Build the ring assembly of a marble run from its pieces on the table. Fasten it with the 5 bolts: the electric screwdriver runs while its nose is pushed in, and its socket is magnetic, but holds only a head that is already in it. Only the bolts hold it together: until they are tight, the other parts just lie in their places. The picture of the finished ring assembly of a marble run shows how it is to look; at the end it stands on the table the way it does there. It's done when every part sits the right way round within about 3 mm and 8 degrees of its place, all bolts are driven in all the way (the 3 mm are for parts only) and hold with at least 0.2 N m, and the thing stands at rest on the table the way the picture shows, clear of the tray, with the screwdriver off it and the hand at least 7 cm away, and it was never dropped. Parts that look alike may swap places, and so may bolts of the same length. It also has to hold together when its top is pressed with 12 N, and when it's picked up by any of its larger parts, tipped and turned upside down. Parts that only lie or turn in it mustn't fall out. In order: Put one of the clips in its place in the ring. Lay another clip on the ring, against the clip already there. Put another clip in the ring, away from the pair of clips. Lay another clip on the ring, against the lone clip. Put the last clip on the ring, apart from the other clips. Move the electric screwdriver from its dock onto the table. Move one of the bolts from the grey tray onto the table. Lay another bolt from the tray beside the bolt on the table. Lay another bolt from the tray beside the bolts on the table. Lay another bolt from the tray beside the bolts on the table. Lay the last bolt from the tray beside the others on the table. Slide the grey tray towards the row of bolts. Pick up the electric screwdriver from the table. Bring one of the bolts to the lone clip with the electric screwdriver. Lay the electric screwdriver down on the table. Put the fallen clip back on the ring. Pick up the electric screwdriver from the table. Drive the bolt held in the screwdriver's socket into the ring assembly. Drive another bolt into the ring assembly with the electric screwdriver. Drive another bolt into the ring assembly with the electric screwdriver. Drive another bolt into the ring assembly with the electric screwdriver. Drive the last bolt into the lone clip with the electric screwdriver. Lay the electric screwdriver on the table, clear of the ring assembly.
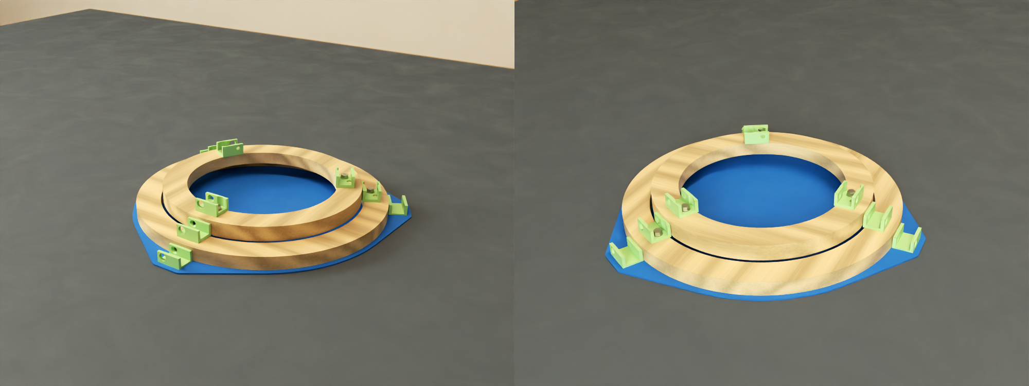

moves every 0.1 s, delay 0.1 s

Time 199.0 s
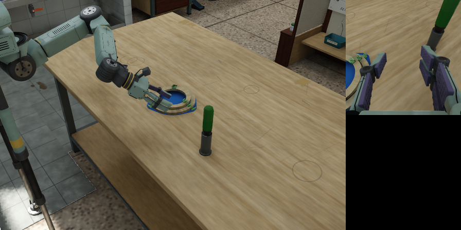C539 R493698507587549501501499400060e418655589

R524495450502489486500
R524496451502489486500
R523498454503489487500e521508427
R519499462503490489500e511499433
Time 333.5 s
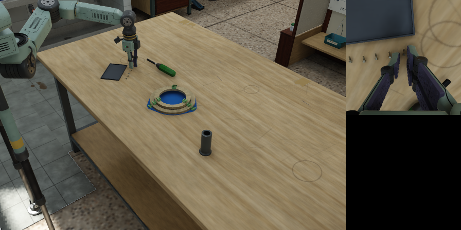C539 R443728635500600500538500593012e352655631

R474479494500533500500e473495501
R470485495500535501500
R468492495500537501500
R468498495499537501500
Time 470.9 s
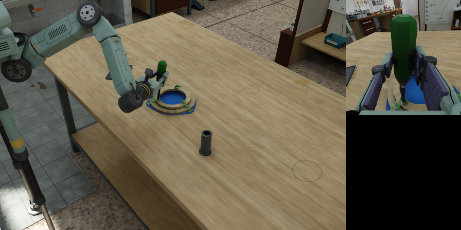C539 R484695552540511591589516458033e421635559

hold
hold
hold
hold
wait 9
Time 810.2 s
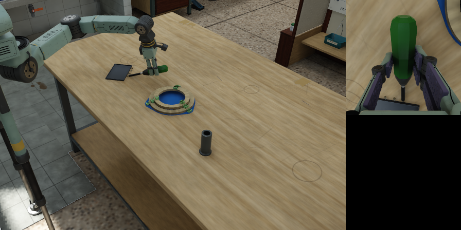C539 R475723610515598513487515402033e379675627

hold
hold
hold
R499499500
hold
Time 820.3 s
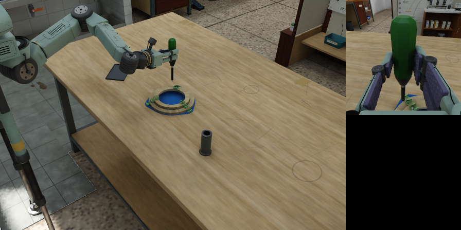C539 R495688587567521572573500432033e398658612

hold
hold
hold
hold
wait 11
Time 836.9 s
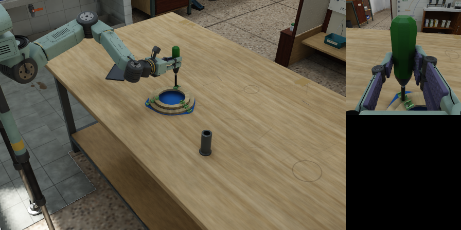C539 R499696585567520572573499432033e403665610

hold
hold
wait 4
R500500500e500493498
hold
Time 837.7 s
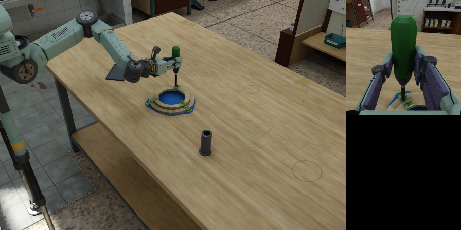C539 R499696585567520572573499432033e403664610

hold
hold
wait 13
Re501496498
R500501500e501492497
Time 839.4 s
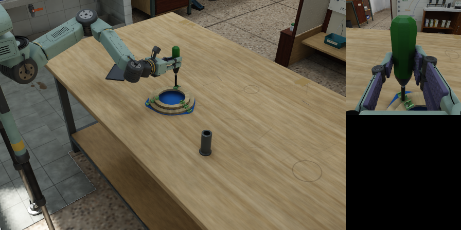C539 R499696585567520572573499432033e403662609

R500502500e501490496
R500503501e500491496
R500504501
hold
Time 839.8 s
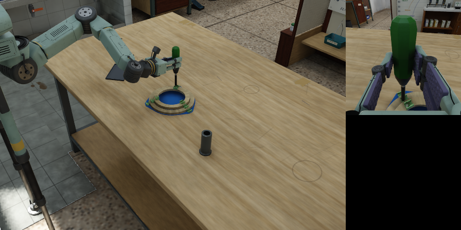C539 R499697585567520571573499432033e403659608

R500504500
hold
R500504500
R501504500
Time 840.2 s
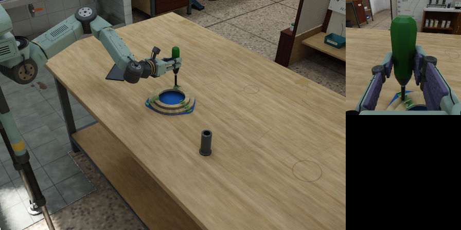C539 R499697585567520572573499432033e403659608

hold
hold
hold
hold
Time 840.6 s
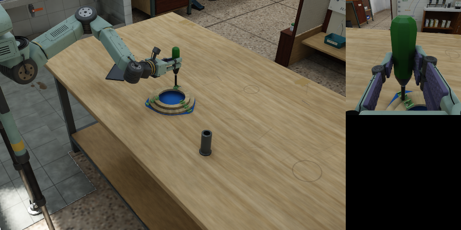C539 R499697585567520572573499432033e403659608

hold
hold
hold
hold
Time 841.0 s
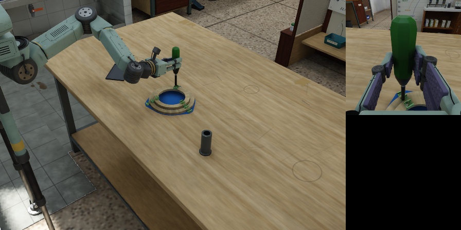C539 R499697585567520572573499432033e403659608

hold
hold
hold
hold
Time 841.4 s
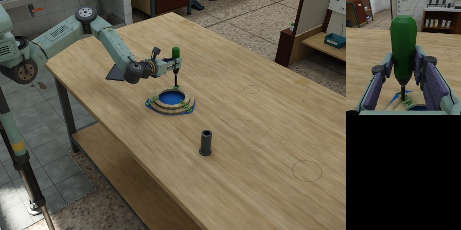C539 R499697585567520572573499432033e403659608

hold
hold
hold
hold
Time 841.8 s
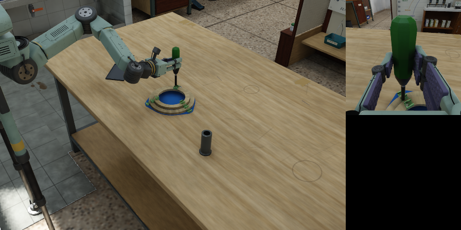C539 R499697585567520572573499432033e403659608

R500504500
hold
hold
hold
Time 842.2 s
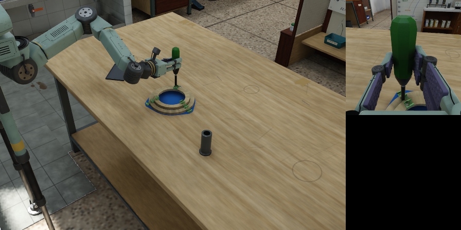C539 R499698585567520572573499432033e403659608

R501504501
Re501495498
R500505500e501491496
R500504500e502490495
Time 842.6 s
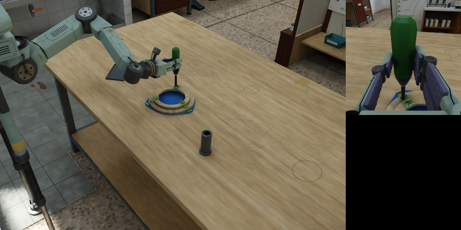C539 R499698585567520572573499432033e403657607

Re501493495
hold
R500504500
R500504500
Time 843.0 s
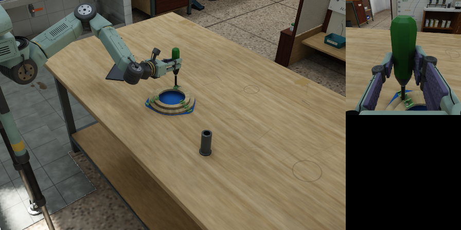C539 R499698585567520572574499432033e403655606

R500505500
R500505500
R501505500
hold
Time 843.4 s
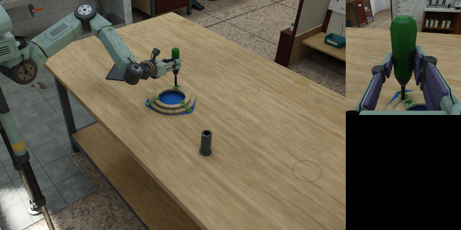C539 R499698585567519572573499432033e403655606

hold
hold
hold
hold
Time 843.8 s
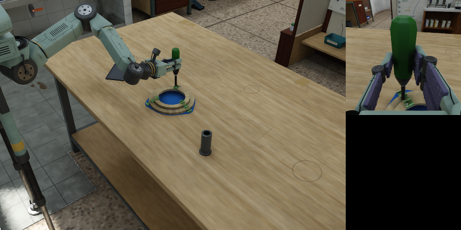C539 R499698585567519572573499432033e404655606

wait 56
R500500500
R501497500500500501500
R505497499501500504500
R510499498502500508500
R515500496503500512500
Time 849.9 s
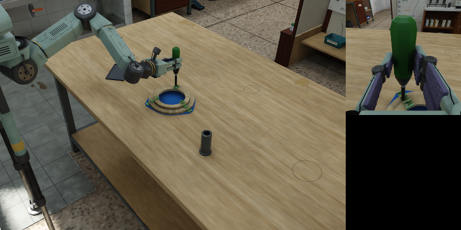C539 R500697585566522572573503432033e404654604

R518501495504500515500
R519502495505501516500
R519504495505501516500
R517504496504501515500
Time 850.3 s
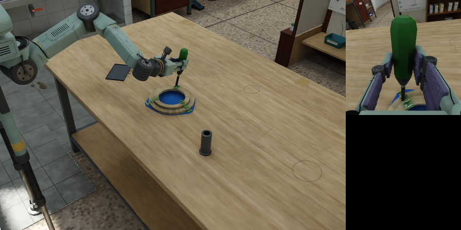C539 R508698583560531574571521433033e410653598

R514505497504500513500
R509503498503500508500
R504501499502500504500
R501497500501501502500
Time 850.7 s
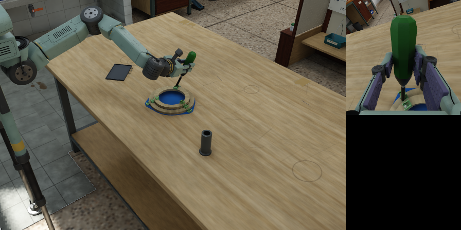C539 R513700581555536575567535434033e414654593

R500493501
R499489501
R499489500
R500493500
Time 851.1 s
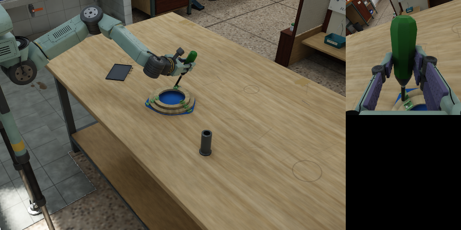C539 R513697582555537575566536434033e413652593

hold
hold
hold
hold
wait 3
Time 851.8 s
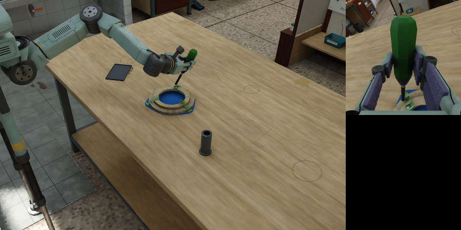C539 R513696582555537575566536434033e413652593

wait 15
R499498500
R499497503498499500500
R498496506494498501500
R497495513489497501500e491495511
R496494519485496500500
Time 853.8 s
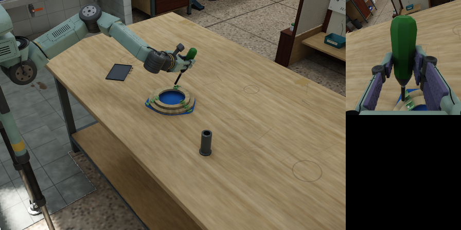C539 R513695584553543573567531433033e411651595

R496492526481495498500
R495494527479494497500
R495494521479494497500
R495495512480494499500
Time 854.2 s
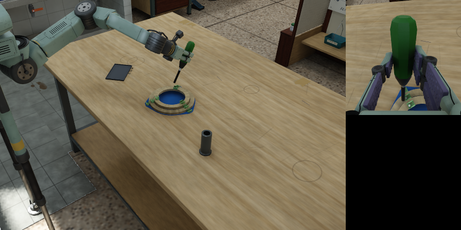C539 R511693594549561562573510433033e404652604

R495499500481496505500
R495505490482498510500
R494512482482499513500
R494516479483499514500
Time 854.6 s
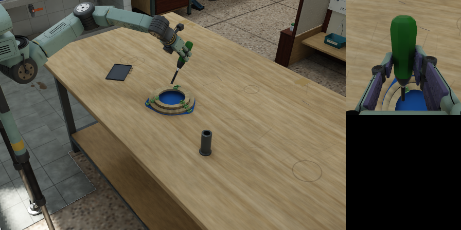C539 R509695591538581545576501435033e405655605

R494519479483500515500
R494521479482500515500
R494522479482499515500
R494523478482499515500
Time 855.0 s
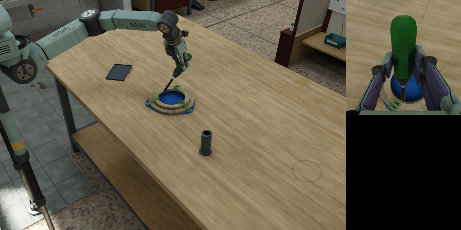C539 R506704583518596522576500435033e411661600

R495525480484500514500
R496525482485500513500
R497519487489500509500
R497513491493500506500
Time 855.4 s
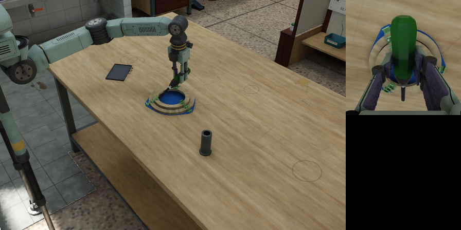C539 R504714575500600501576500435033e417668595

R498505496
R499501498499500501500
hold
R500499500499500500500
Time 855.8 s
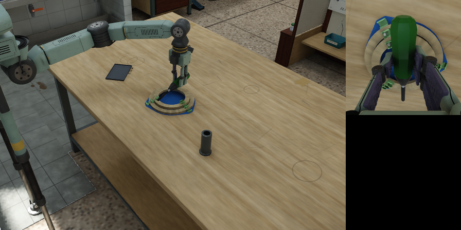C539 R504716574498600499576501435033e418669594

hold
hold
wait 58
R499498501
R499497503500501501500
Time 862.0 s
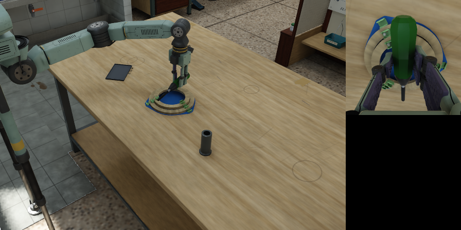C539 R504716574498600498576500435033e418669594

R498496506501504501500
R494495513503509501500
R489495523505515501500
R483497531507521501500
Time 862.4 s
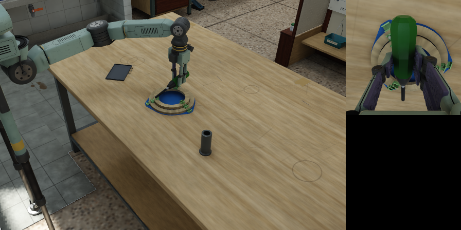C539 R502715580497600502568504426033e416668596

R480500536508525501500
R479502541509527500500
R480504542509527500500
R479506542509527499500
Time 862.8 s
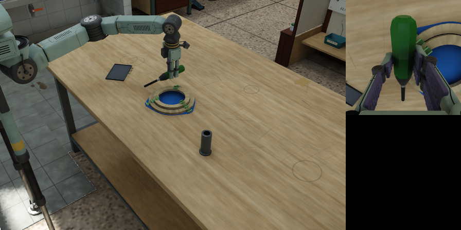C539 R494716596500599516536515408033e406667607

R479506539508526498500
R479505538508525497500
R481504534507523497500
R484505525505518498500
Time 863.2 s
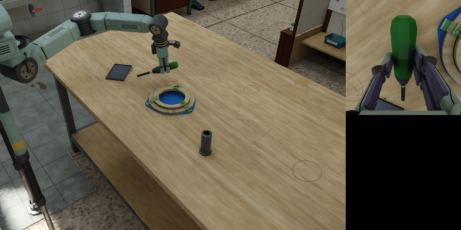C539 R485719612513596525500526403033e391667619

R488506516503512499500e478507514
R492506507502505499500
R496504502
R498501499501500500500
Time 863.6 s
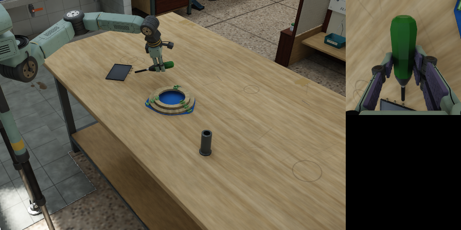C539 R482721615516595526493528404033e385669623

hold
R500499500
hold
hold
hold
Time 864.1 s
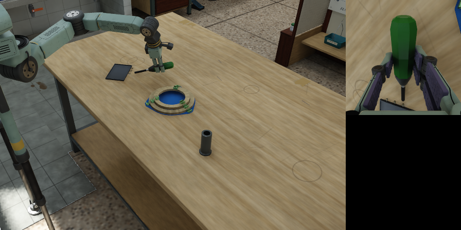C539 R482721615516595527493528404033e385669623

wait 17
R498499500
R496500501
R493501502
R490501502
R490501502
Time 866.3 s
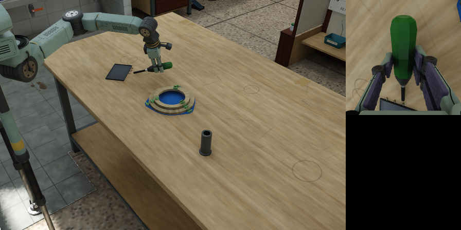C539 R479722616516595527493528404033e382669625

R492501501
R495501500
R496501500
hold
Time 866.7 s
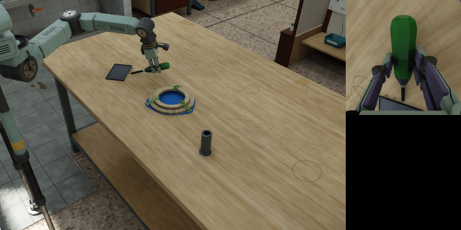C539 R477723616516595527493528404033e380669626

hold
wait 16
R499499499
R498499500
R497500500
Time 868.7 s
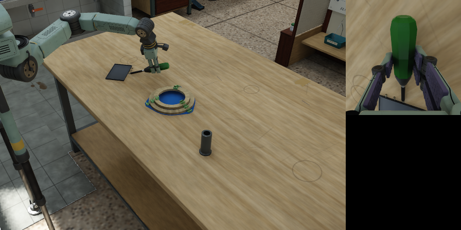C539 R476723616516595527493528404033e380669626

R497499500
R497499500
R498499500
R498500500
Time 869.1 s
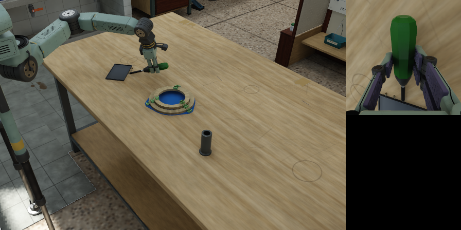C539 R475723616516595527493528404033e379669626

R498500500
R498499501
hold
hold
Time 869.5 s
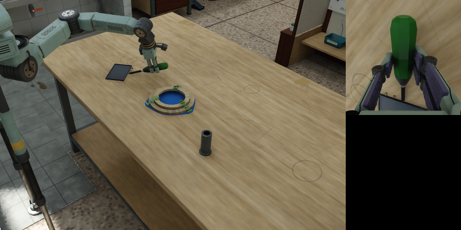C539 R475723616517595527493528404033e378669626

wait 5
R500500501
R502499501
R504498500
R508496498
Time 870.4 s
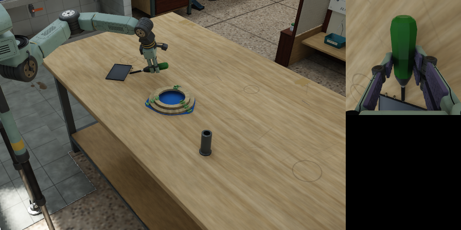C539 R476723617516595527493528404033e379669626

R511495497
R512494497
R510495498
R507495498
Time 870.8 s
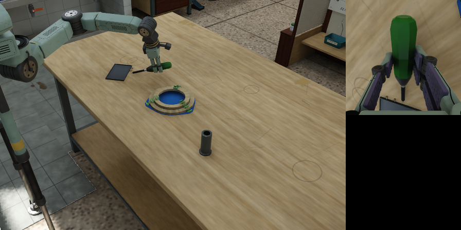C539 R480721615516595527493528404033e384669624

R503497499
hold
hold
hold
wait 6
